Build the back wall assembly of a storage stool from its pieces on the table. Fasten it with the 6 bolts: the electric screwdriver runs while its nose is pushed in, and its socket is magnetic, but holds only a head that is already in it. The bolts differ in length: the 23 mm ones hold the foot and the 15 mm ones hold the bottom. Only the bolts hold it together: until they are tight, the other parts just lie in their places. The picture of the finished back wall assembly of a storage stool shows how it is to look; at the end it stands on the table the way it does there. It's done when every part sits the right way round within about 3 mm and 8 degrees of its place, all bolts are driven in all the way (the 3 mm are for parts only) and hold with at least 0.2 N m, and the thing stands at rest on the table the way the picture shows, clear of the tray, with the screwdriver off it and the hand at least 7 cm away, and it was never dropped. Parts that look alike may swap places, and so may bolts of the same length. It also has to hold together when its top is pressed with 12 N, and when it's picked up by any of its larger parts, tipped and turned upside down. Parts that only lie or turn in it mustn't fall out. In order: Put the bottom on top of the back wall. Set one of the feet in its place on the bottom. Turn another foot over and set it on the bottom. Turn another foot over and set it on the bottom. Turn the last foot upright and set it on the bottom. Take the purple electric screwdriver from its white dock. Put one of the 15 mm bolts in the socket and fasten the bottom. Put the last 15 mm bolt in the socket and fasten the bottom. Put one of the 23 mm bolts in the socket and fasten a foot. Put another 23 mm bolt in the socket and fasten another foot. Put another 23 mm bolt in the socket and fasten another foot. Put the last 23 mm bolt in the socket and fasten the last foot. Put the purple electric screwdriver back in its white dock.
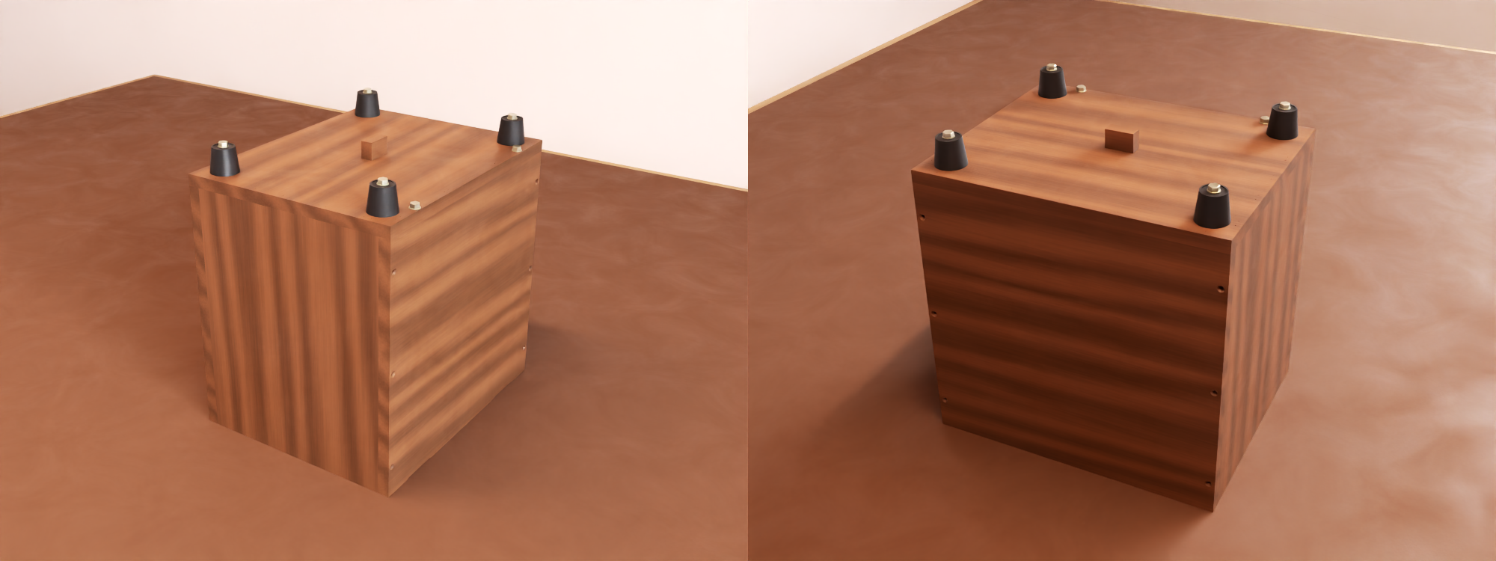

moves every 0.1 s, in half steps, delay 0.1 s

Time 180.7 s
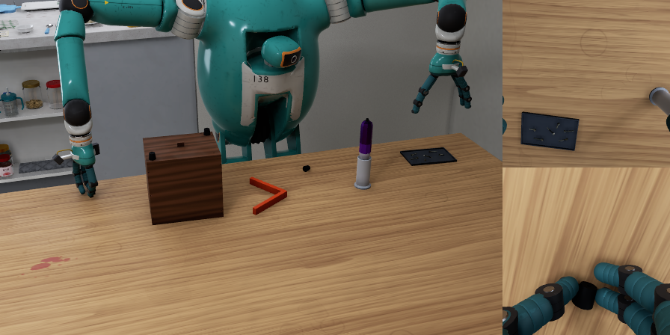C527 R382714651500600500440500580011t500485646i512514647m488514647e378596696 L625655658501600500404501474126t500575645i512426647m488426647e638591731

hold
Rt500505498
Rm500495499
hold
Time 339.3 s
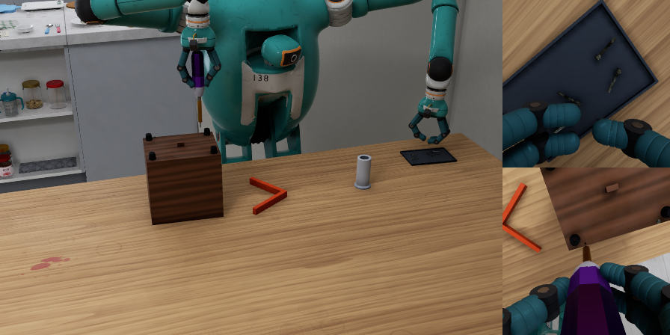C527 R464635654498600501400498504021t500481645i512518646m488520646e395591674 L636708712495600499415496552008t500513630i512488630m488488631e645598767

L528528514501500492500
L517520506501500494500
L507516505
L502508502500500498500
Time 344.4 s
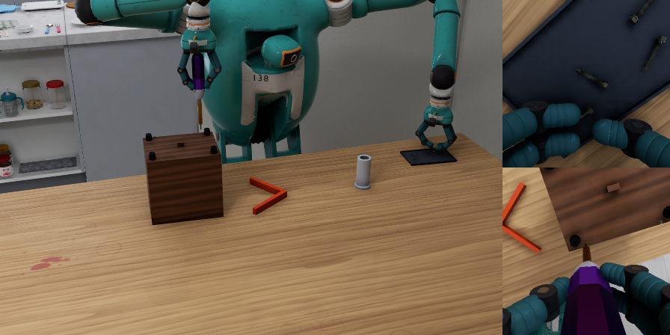C527 R464637654498600501400498504021t500481645i512518646m488520646e395591674 L642714715501600500415500553008t500513630i512488630m488488631e645600765

R500506500
R500506498
R500506500
R500504500
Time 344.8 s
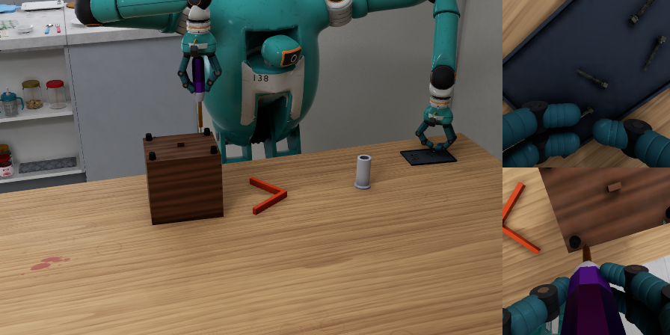C527 R464639654498600501400498504021t500481645i512518646m488520646e394592674 L642714715501600500415500553008t500513630i512488630m488488631e645600765

R500504500
hold
hold
hold
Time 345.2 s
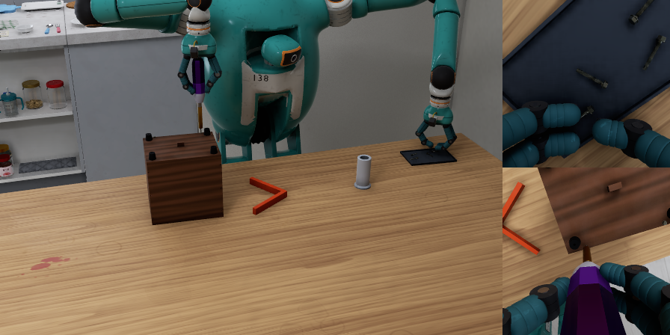C527 R464640654498600501400498504021t500481645i512518646m488520646e394592674 L642714715501600500415501553008t500513630i512488630m488488631e645600765

hold
hold
hold
hold
hold
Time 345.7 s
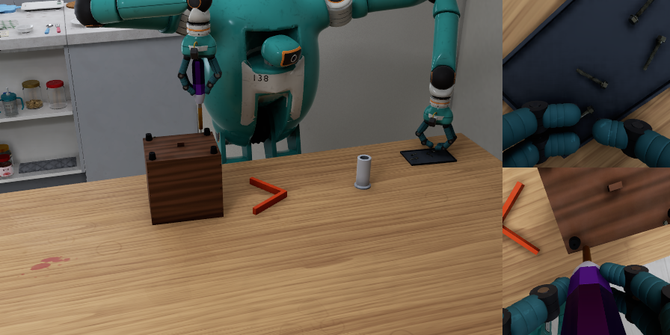C527 R464640654498600501400498504021t500481645i512518646m488520646e394593674 L642714715501600500415500553008t500513630i512488630m488488631e645600765

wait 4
R500500500
R500504500
R500508500
R500508502
R502510502
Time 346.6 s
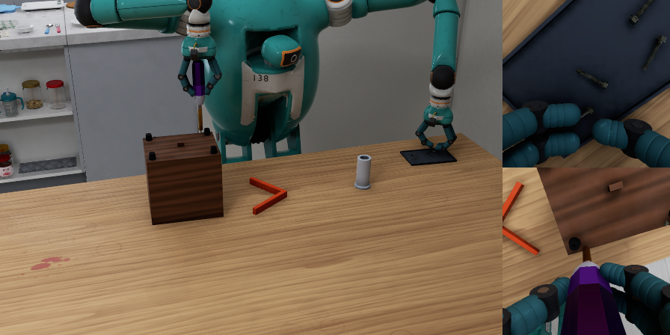C527 R464642654498600501400498504021t500481645i512518646m488520646e394593674 L642714715501600500415500553008t500513630i512488630m488488631e645600765

R500510502
R500512502
R500512500
hold
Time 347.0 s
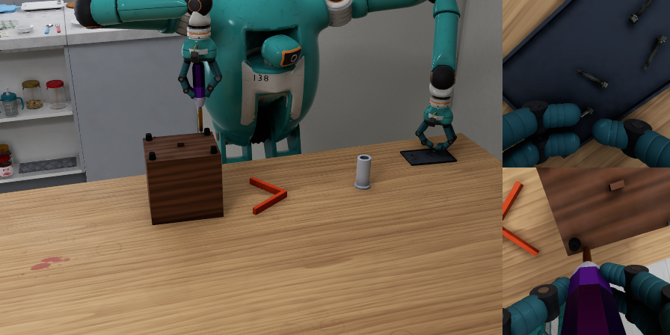C527 R464643654498600500400498504020t500482645i512518646m488520646e394594674 L642715715501600500415500553008t500513630i512488630m488488631e645600764

R500510500
hold
hold
hold
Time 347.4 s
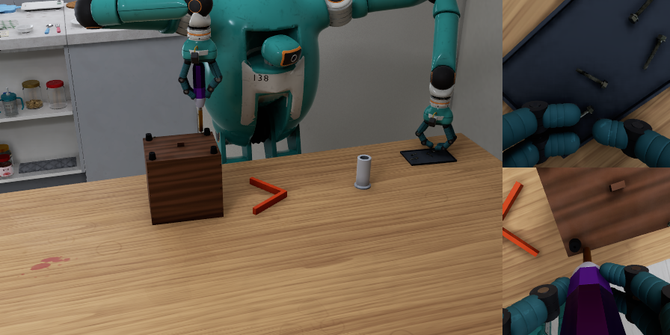C527 R464643654498600500400498504020t500482645i512518646m488520646e394594674 L642715715501600500415500553008t500513630i512488630m488488631e645600764

hold
hold
hold
hold
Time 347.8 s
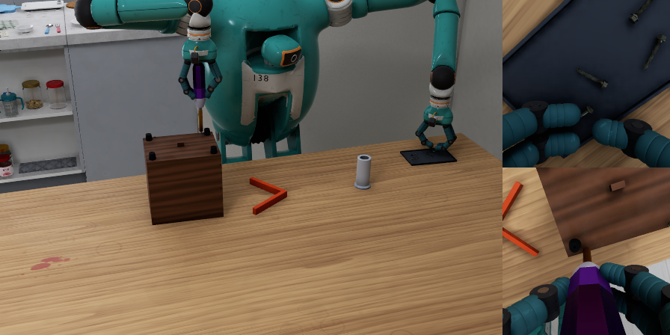C527 R464643654498600501400498504020t500482645i512518646m488520646e394594674 L642715715501600500415500553008t500513630i512488630m488488631e645600764

R498510500
hold
hold
R500510502
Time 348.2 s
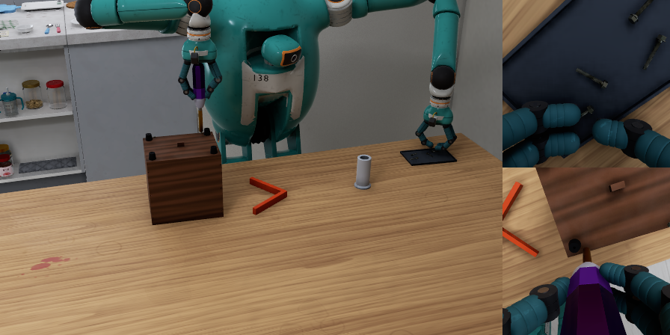C527 R464644654498600500400498504020t500482645i512518646m488520646e394594674 L642715715501600500415500553008t500513630i512488630m488488631e645600764

hold
hold
R500510500
hold
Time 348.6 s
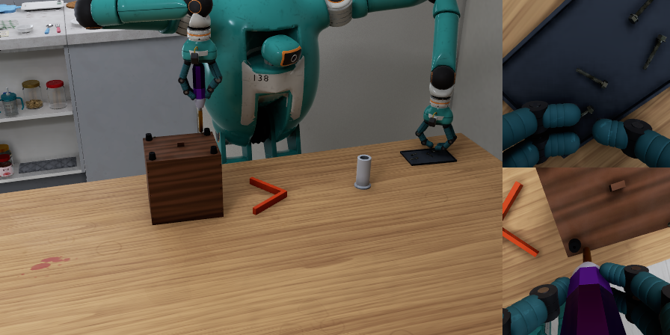C527 R464644654498600500400498504020t500482645i512518646m488520646e394594674 L642715715501600500415500553008t500513630i512488630m488488631e645600764

hold
hold
hold
R500510502
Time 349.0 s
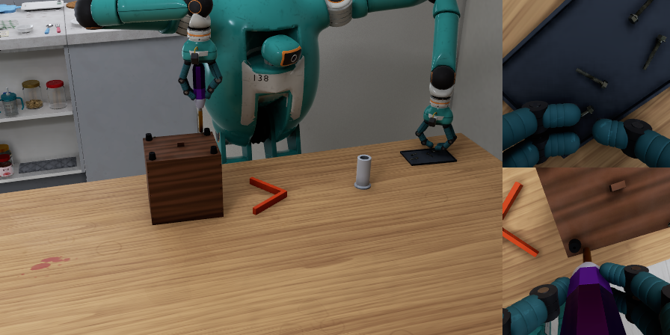C527 R464644654498600500400498504020t500481645i512518646m488520646e394594674 L642715715501600500415500553008t500513630i512488630m488488631e645600764

hold
hold
R498510500
hold
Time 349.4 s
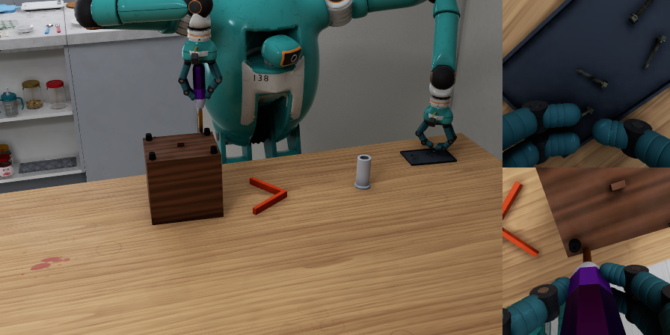C527 R464644654498600500400498504020t500482645i512518646m488520646e394594674 L642715715501600500415500553008t500513630i512488630m488488631e645600764

hold
R500512502
hold
hold
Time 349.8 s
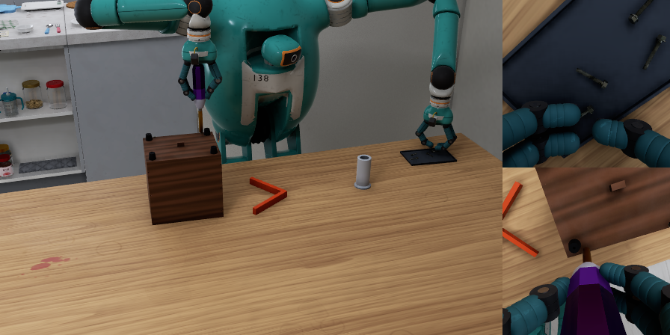C527 R464644654498600500400498504020t500482645i512518646m488520646e394594674 L642714715501600500415500553008t500513630i512488630m488488631e645600765

R498510500
hold
hold
R500512502
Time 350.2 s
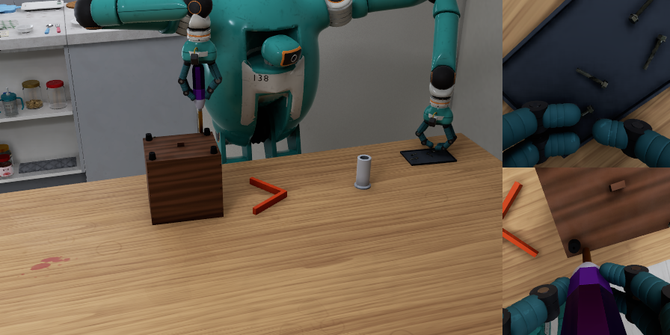C527 R464644654498600500400498504020t500481645i512518646m488520646e394594674 L642715715501600500415500553008t500513630i512488630m488488631e645600764

hold
hold
Rm500477491
hold
